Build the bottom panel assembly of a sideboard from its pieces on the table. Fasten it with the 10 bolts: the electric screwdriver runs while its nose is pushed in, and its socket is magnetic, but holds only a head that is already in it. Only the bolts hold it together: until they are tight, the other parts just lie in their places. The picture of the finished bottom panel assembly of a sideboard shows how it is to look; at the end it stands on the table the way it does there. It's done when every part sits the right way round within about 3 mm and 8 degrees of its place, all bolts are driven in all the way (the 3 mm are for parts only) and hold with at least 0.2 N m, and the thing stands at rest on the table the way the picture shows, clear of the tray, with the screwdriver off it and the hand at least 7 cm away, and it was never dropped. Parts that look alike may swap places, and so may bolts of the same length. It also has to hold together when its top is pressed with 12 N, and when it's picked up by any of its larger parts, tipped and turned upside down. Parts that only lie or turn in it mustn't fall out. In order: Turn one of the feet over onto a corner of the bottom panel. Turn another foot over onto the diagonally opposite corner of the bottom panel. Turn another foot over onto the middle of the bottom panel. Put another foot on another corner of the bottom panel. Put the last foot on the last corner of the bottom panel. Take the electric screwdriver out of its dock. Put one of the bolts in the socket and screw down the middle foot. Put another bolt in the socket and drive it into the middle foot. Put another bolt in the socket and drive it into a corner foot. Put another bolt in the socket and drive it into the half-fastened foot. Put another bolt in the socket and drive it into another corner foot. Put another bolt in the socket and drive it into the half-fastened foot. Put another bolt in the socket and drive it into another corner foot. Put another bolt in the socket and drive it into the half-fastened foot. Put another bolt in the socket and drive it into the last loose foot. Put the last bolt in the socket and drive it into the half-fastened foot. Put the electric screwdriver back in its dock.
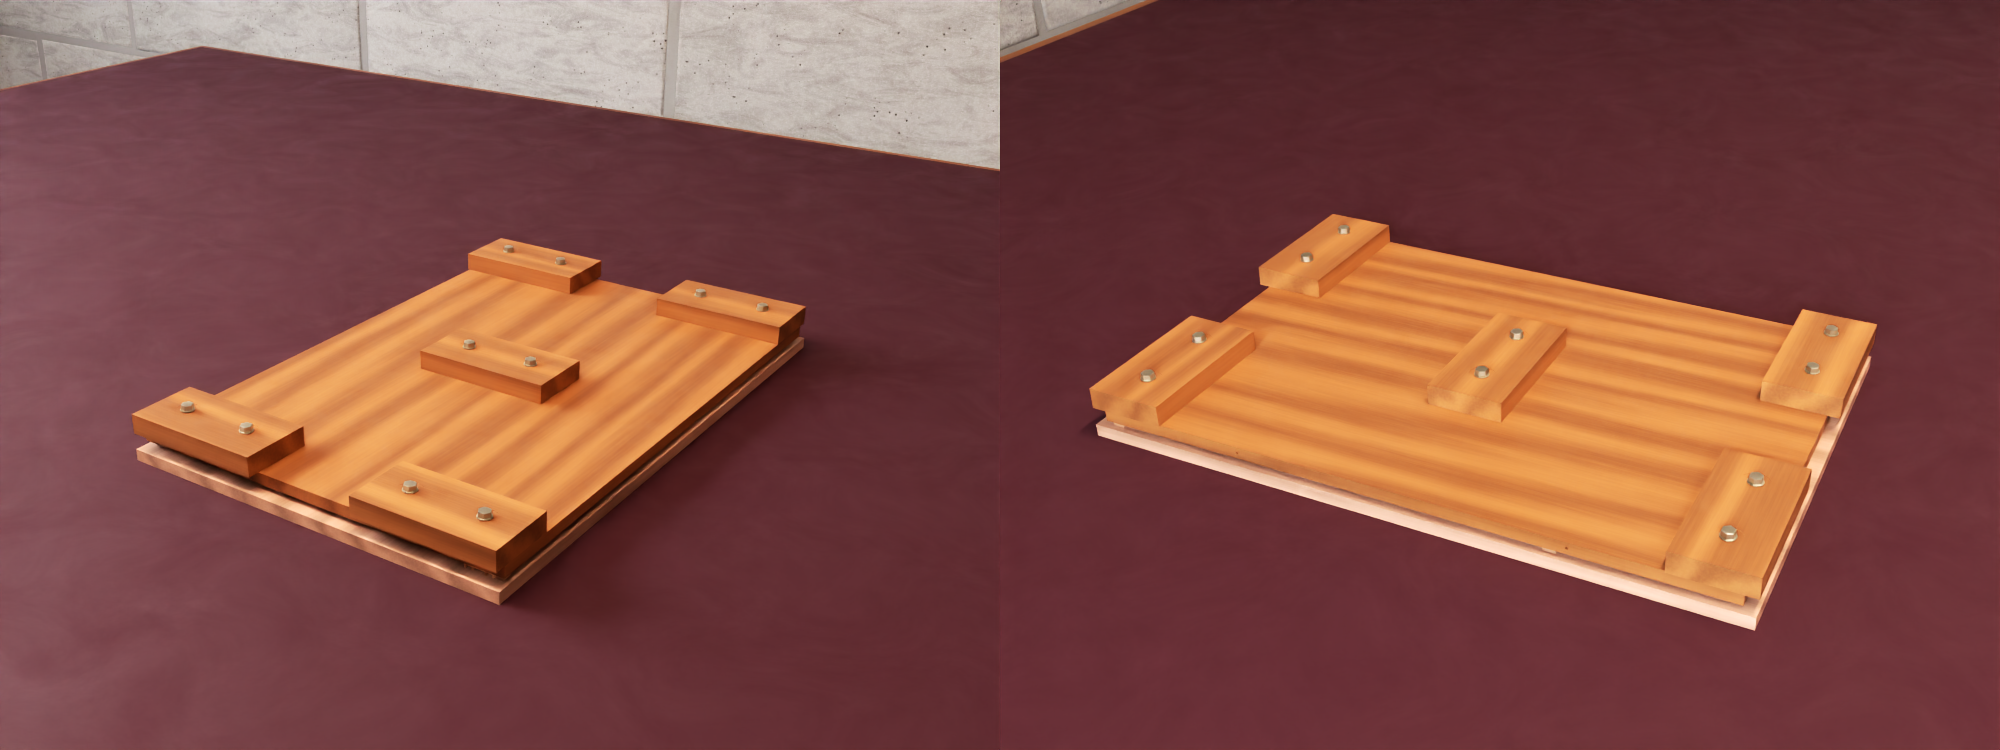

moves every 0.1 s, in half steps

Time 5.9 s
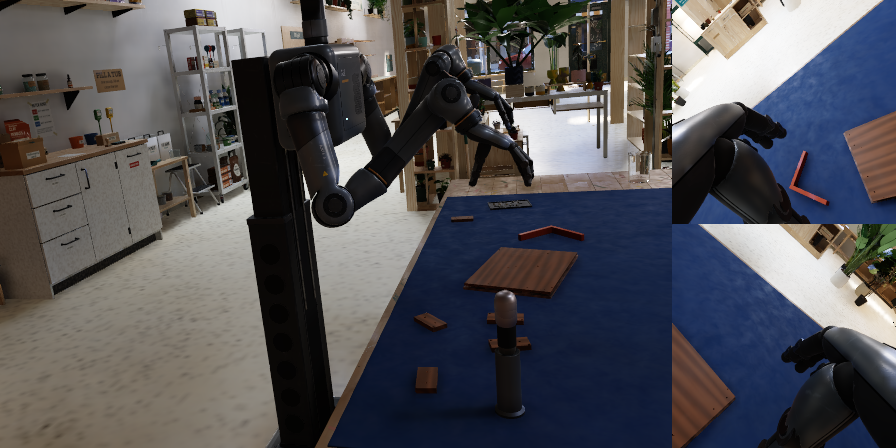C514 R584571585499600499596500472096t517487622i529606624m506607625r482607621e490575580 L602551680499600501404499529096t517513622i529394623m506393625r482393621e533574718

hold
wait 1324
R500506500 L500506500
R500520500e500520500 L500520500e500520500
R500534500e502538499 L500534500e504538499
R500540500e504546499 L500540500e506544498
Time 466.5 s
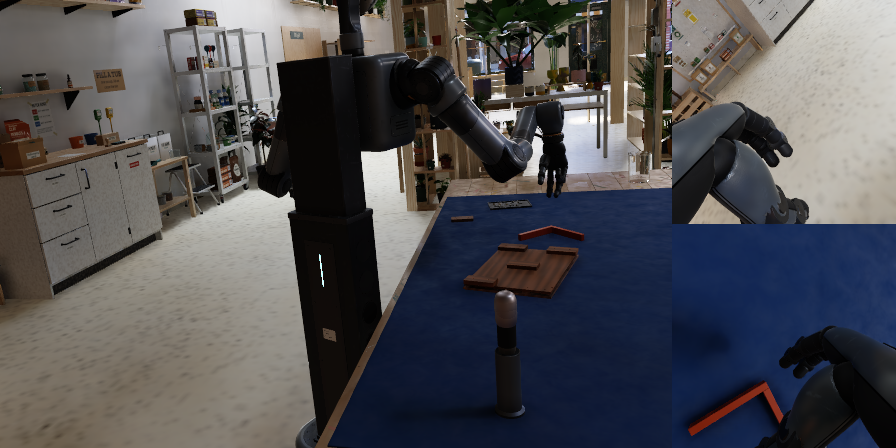C514 R652606707468581452552558563085t517496623i528597625m506597624r487540566e604572644 L456616818501600499581499441046t517485624i526422625m506422625r487460567e443581719

R507498536505464513500
R505498536505466513500
R504498537504466511500
R502496538504464511500
R498496539506464510500
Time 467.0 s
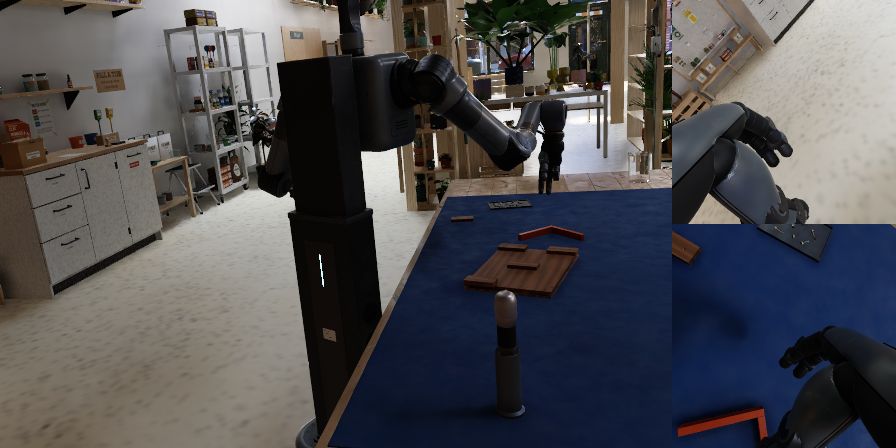C514 R654606717476580445521560577085t517496623i528597625m506597624r487540566e609566653 L456616818501600499581499441046t517485624i526422625m506422625r487460567e443581719

R493498539506464510500
R491502538508466510500
R489502538511466511500
R485504538511464511500
R482504537510464509500
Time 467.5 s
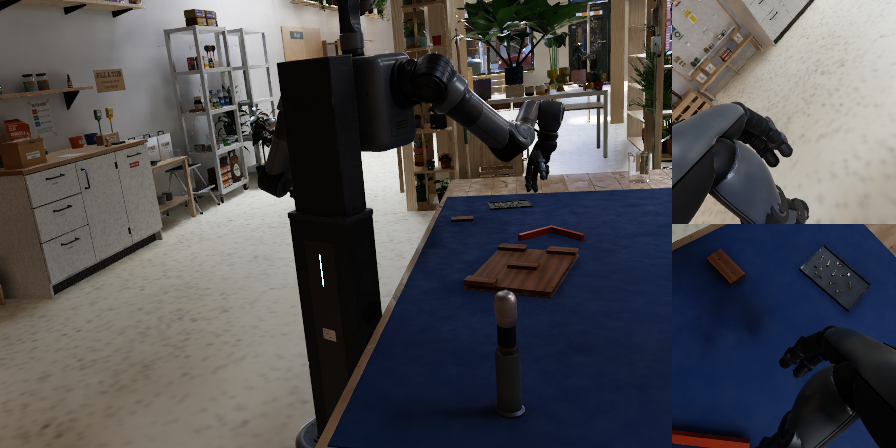C514 R651607727486582445487554583085t517496623i528597625m506597624r487540566e611562662 L456616818500600499581499441046t517485624i526422625m506422625r487460567e443581719

R482504537512466508500
R481504535512466508500
R481506533512466508500
R481506533512466510500
R481508533512466510500
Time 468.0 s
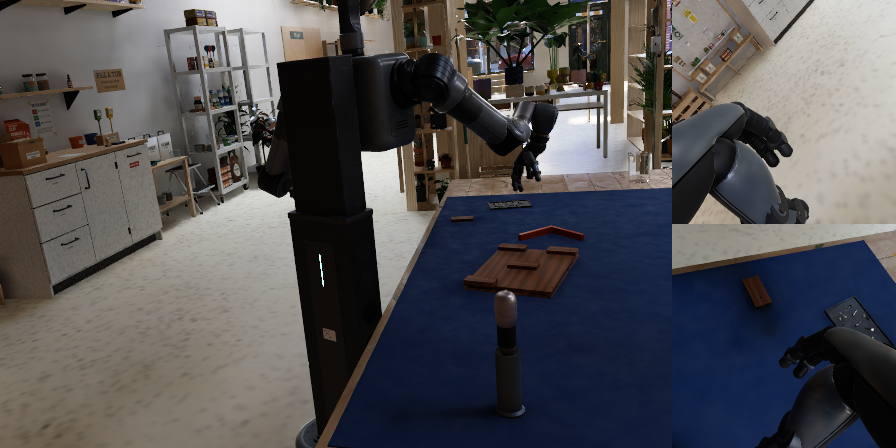C514 R646608737496587451457543579085t517496623i528597625m506597624r487540566e611559670 L456616818501600499581499441046t517485624i526422625m506422625r487460567e443581719

R477508535512466508500
R472510534512466508500
R463512533514466508500
R455514532515466507500
R448518531518466508500
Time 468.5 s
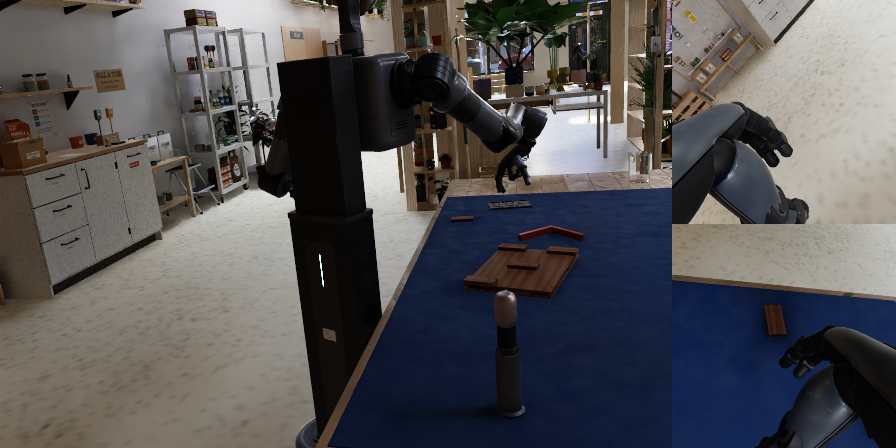C514 R636612747503593462430529565085t517496623i528597625m506597624r487540566e608557676 L456616818501600498581499441046t517485624i526422625m506422625r487460567e443581719

R440524529518468508500
R432526530518470508500
R426528530520470507500
R425526527522468507500
R423526527520468507500
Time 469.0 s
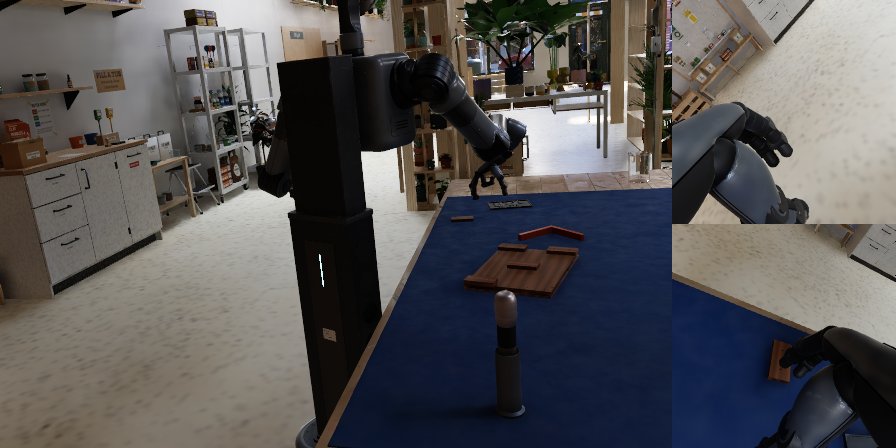C514 R617619755505598481412513545085t517496623i528597625m506597624r487540566e602563677 L456616818501600498581499441046t517485624i526422625m506422625r487460567e443581719

R424528531520470507500
R429534532520470507500
R433538528518472508500e488502509
R444538521515476507500
R459536516512484504500
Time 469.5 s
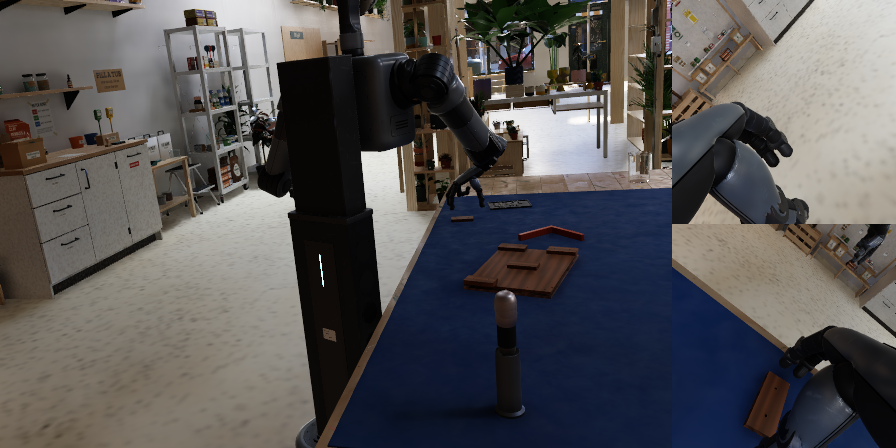C514 R600629763501600498403502523085t517496623i528597625m506597624r487540566e597565679 L456616818501600498581499441046t517485624i526422625m506422625r487460567e443581719

R468532512508490503500
R483524506504494500500
R494514502
hold
hold
hold
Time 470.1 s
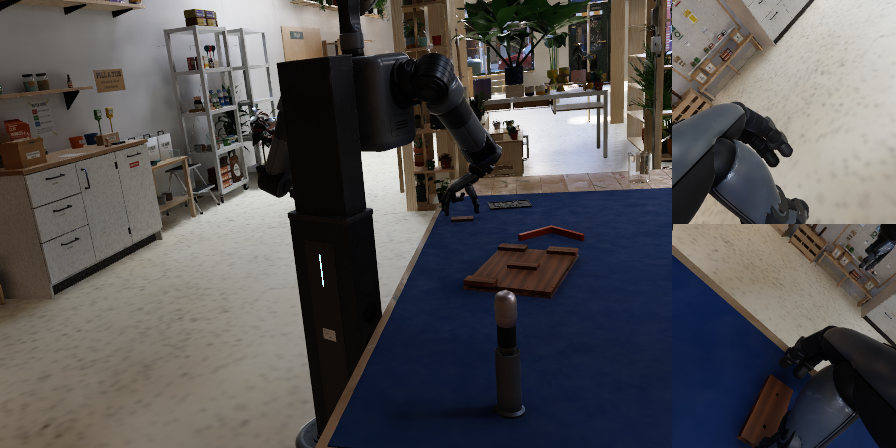C514 R596633764501600501402501519085t517496623i528597625m506597624r487540566e594566681 L456616818501600498581499441046t517485624i526422625m506422625r487460567e443581719

hold
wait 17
R500502500
R501504502501500502500
R501504502
R501506502
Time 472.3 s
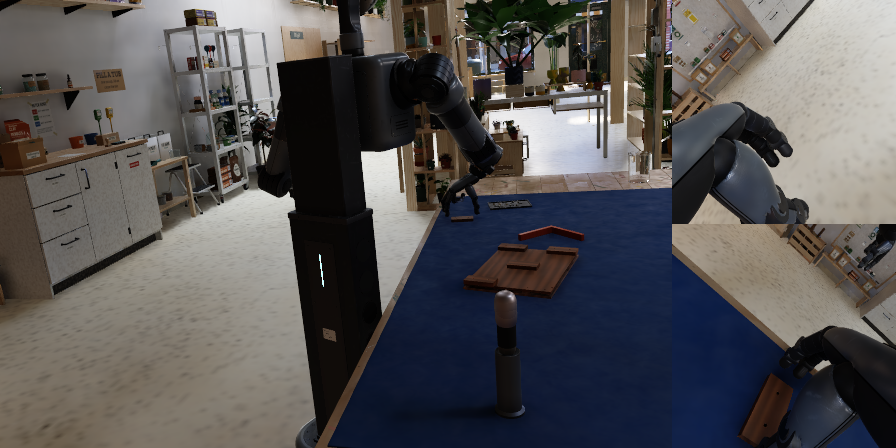C514 R597634764500600501402500519085t517496623i528597625m506597624r487540566e594565682 L456616818501600498581499441046t517485624i526422625m506422625r487460567e443581719

R501510502
R501510502500502500500
R501508502
R502508499
R499508498
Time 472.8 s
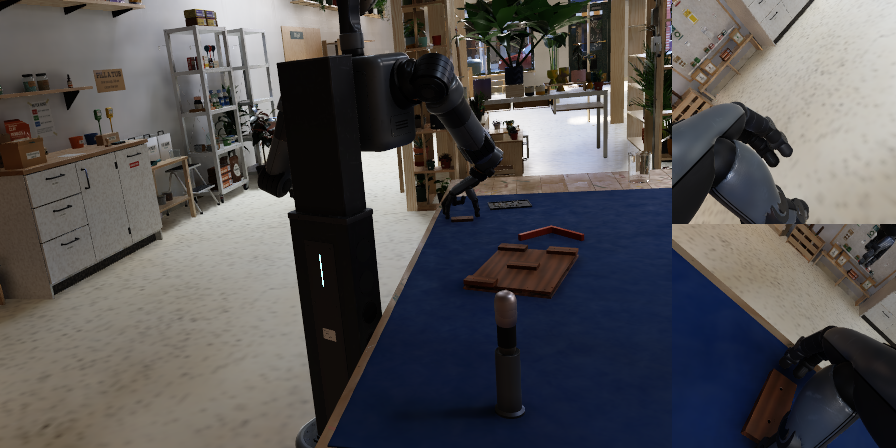C514 R597637765500600501402500520085t517496623i528597625m506597624r487540566e594565683 L456616818501600498581499441046t517485624i526422625m506422625r487460567e443581719

R499510498
R499510498
R500508500
R500506500
R500504500
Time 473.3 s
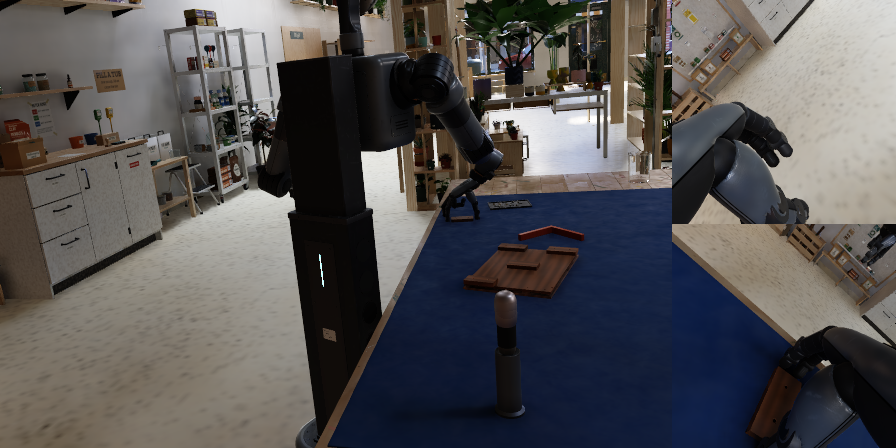C514 R597639765500600501402500520085t517496623i528597625m506597624r487540566e593565684 L456616818501600498581499441046t517485624i526422625m506422625r487460567e443581719

R500504500
hold
R500500500
Rm500500501
hold
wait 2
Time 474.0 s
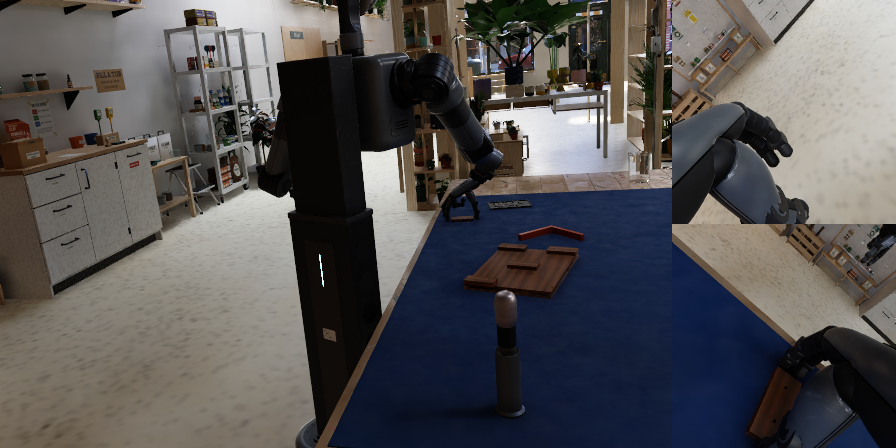C514 R597639765500600501402500520085t517496623i528597625m506597625r487540566e593565684 L456616818501600499581499441046t517485624i526422625m506422625r487460567e443581719

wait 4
Rm500501500
Rt500502500i500498500m500499500
Rt500506500i499494500m500496500
Rm500495500
R502500499t499505500i499495500
Rt499506500i499494500m500495500
Rt500501500i500499500m500495500
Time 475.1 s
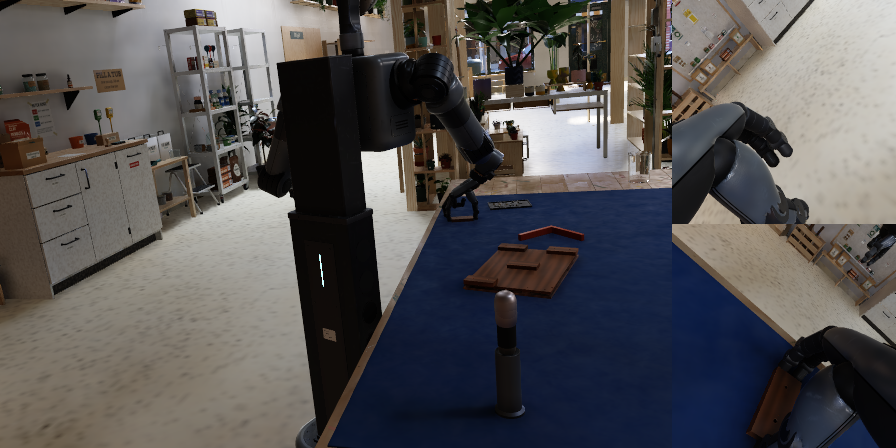C514 R597639765500600501402500520073t516502623i528591624m506592625r487540566e593565684 L456616818501600498581499441046t517485624i526422625m506422625r487460567e443581719

R500502500m500495500
Rt500501500i500499500m500499500
Rt500507500i500496500m500499500
Rt500511501i500494501m500497500r500500497
Rt500513501i500493501m500495500
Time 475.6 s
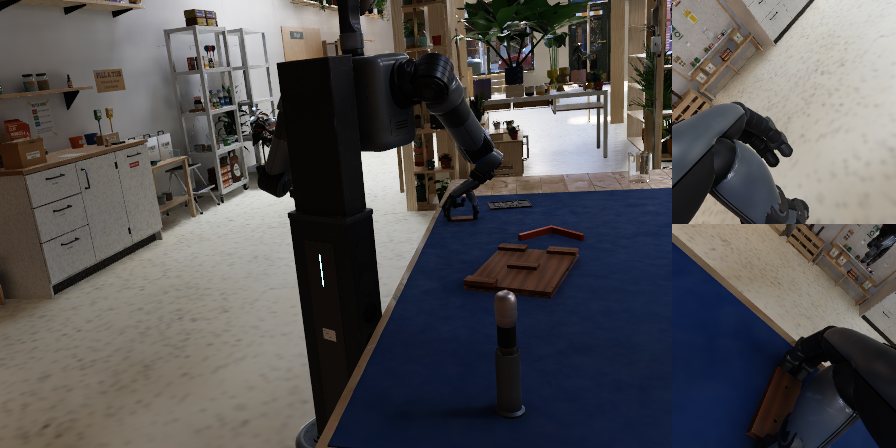C514 R597639765500600501402500520072t516503623i528591625m506592624r487540565e593565684 L456616818501600499581499441046t517485624i526422625m506422625r487460567e443581719

Rr500500497
Rt501512500m500494500r500500497
Rr500500497
R500500500r500500497
Ri499493500r500500497
hold
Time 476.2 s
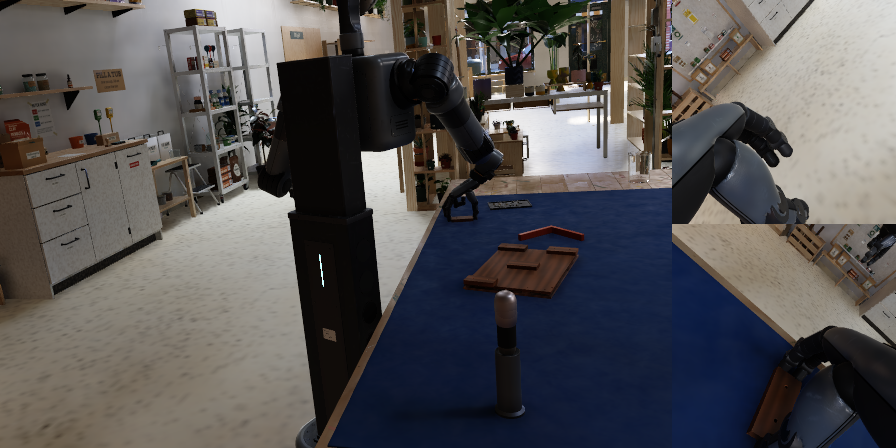C514 R597639765500600501402500520071t516503623i528590625m506591624r487540560e593565684 L456616818501600498581499441046t517485624i526422625m506422625r487460567e443581719

Rr500501497
hold
Re491502504
Rr500501499
Rm500495500r500502499
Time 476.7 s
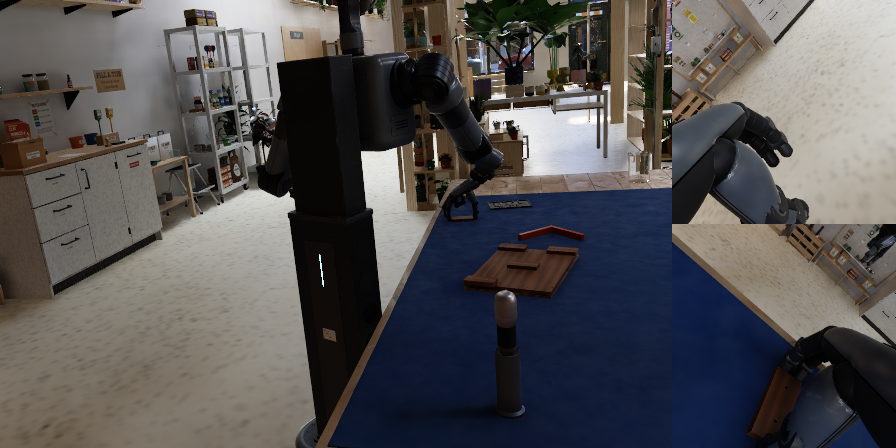C514 R597639765500600501402500520071t516503623i528590625m506591624r487541557e592565684 L456616818501600499581499441046t517485624i526422625m506422625r487460567e443581719

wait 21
Rt502512500
hold
hold
hold
Rt500512500
hold
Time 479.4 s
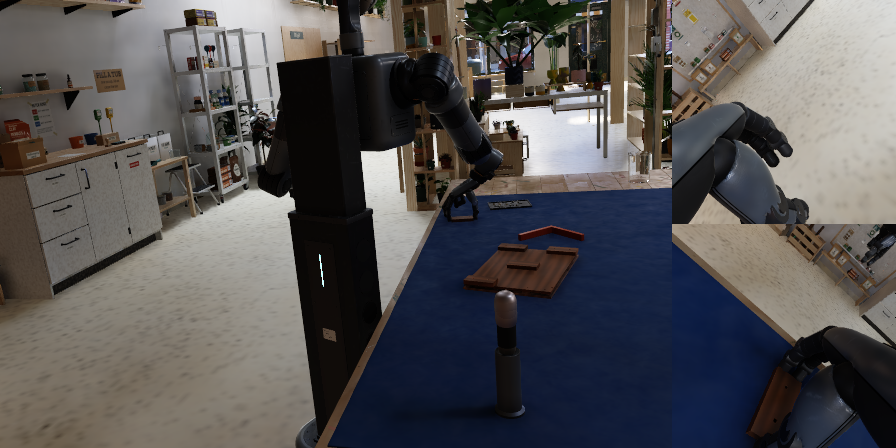C514 R597639765500600501402500520071t517503623i528590625m506591624r486543556e592565684 L456616818501600498581499441046t517485624i526422625m506422625r487460567e443581719

hold
hold
R500498500 L503500497500502500500
R502492499 L509498490503504501500
R502484499 L521496477505510502500
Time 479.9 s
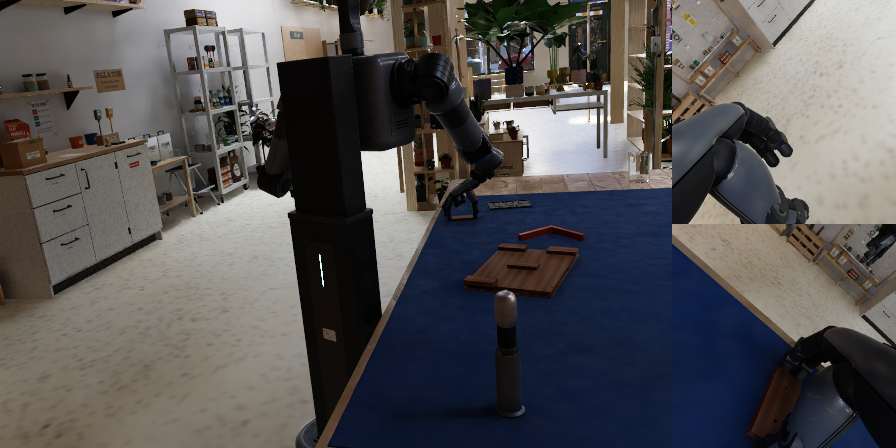C514 R597637765500600501402500520071t516503623i528590625m506591625r486543556e592565684 L457616816500600500579500439046t517485624i526422625m506422625r487460567e443581718

R499472498 L537494462507518502500
R499462496497502503500 L551494448510524503500
R499456492495506508500e519500482 L560494434510530505500e476486438
R498456488492510514500e528496479 L569496429513532506500
R495462482489514517500e529494480 L573498427512534504500
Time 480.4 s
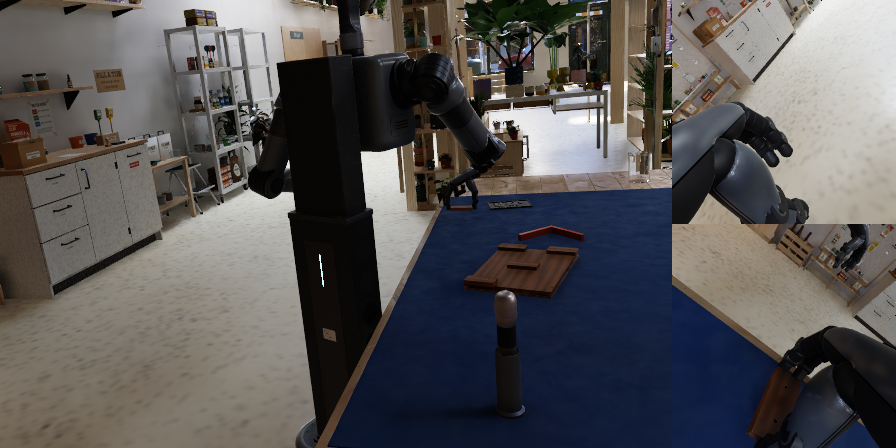C514 R596627762493600496403494526071t516503623i528590625m506591625r486543556e596566680 L473614801497599510561510422046t517485624i526422625m506422625r487460567e439578703

R495466481487516522500 L575498428511534502500
R494468479484518525500t502512501 L572496430511534500500e471472458
R494470479484520525500 L570496431511536500500
R494470479484520525500 L568500431508536499500
R493468477482520526500t501512500e509508477 L568504431507536497500e471472479
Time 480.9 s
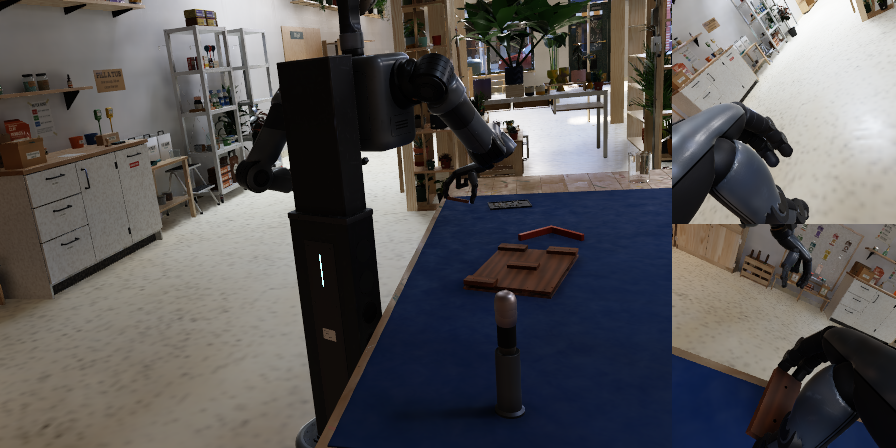C514 R594619756470594486413479544071t517503624i528590625m506591625r486543556e599566675 L493613782501598520533519408046t517485624i526422625m506422625r487460567e432571692

R493470475482520526500 L568502431507536495500
R494470474484520525500t500512500 L566500432507536495500
R494470474485520527500 L566498432506536493500e474476499
R495472476485520527500 L566498432503536492500
R493474477482520526500 L569500433503536492500
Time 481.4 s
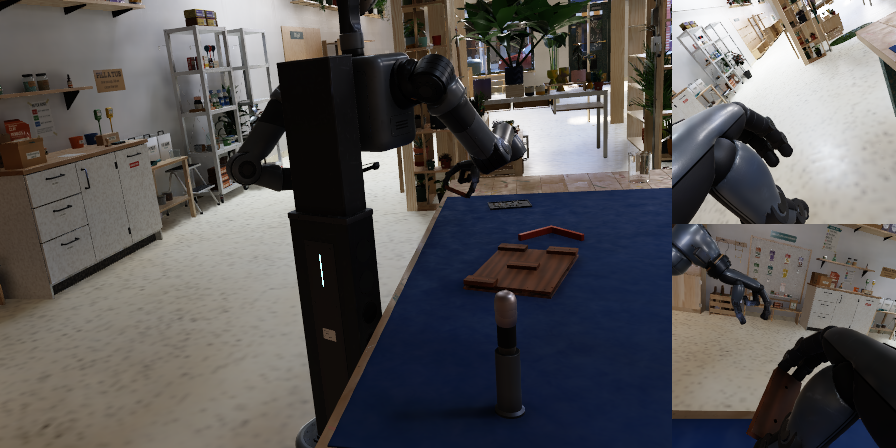C514 R591610749445581480429468563071t516503624i528590625m506591625r486543556e599570667 L512613764513596524502524403046t517485624i526422625m506422625r487460567e425565690

R493476477482520526500 L569500435503536492500e486494514
R495474476484522525500 L567500434501536491500
R493474477485522527500 L562500432500536489500
R493474477485520527500 L562498432500536489500
R495474476484520525500 L563496435499536487500e497506525
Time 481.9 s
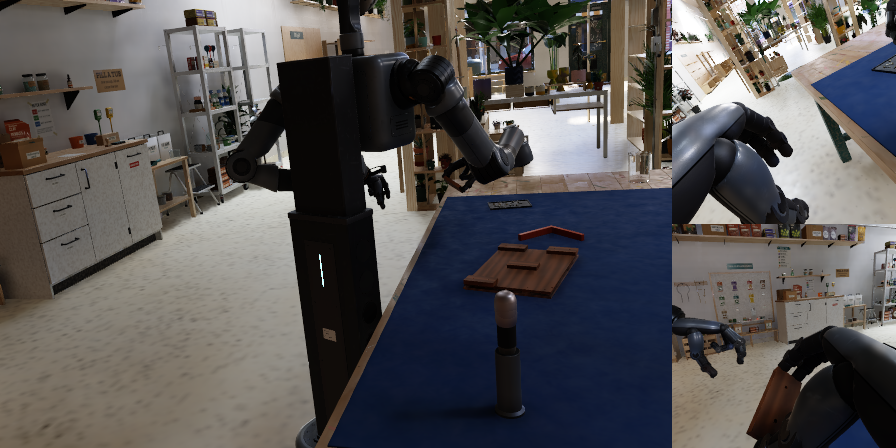C514 R589603743424563482452465580071t516503624i528590625m506591625r486543556e596575658 L530612746528594519473527407046t517485624i526422625m506422625r487460567e423564692

R494474474482520526500 L566496438498536488500
R493474475482518526500 L569496439497534486500
R493476475486518525500 L571496441495534487500e518522530
R495480476489516521500 L568494442495532487500
R495484481489512517500 L557494446496530489500
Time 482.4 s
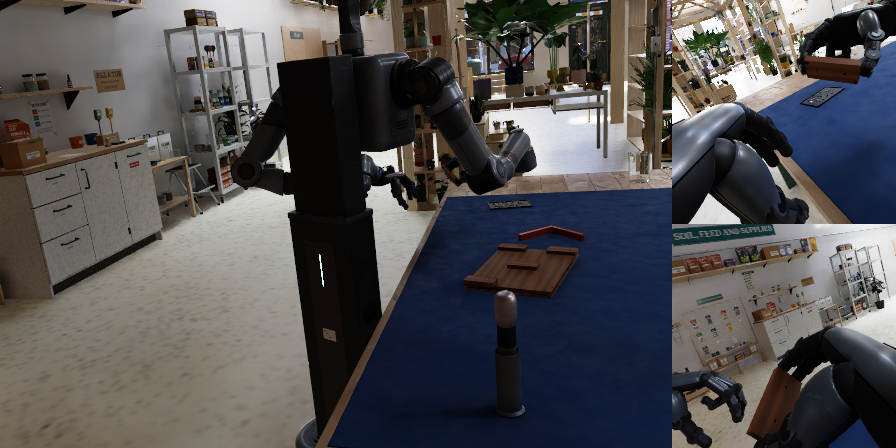C514 R587596736410543488473469591071t516503624i528590625m506591625r486543556e591580647 L549610729543590506449529419046t517485624i526422625m506422625r487460567e426569699

R496488489494508511500 L541498456496524491500
R498494494496504506500 L527500475498516494500
R499498498499502503500 L517500487499508496500
hold
hold
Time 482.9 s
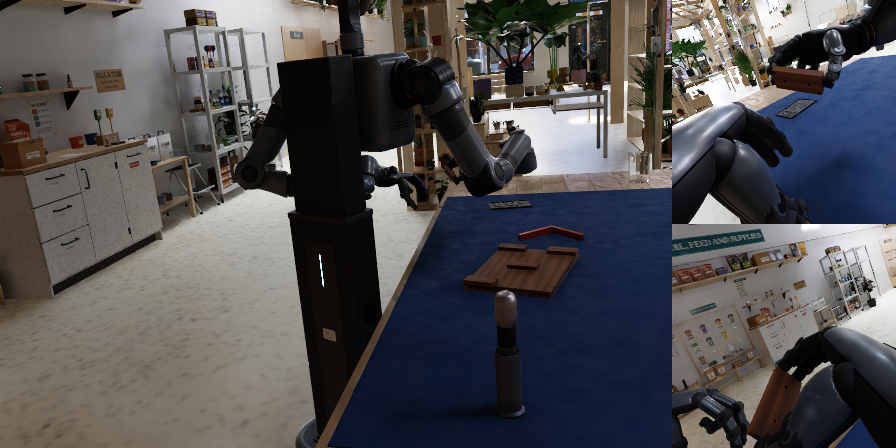C514 R586594735408539490477471593071t516503624i528590625m506591625r486543556e589581644 L555610723547588500443530424046t517485624i526422625m506422625r487460567e428572702

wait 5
Rt502512500
hold
hold
Rt501512500
hold
hold
hold
Rt500512500
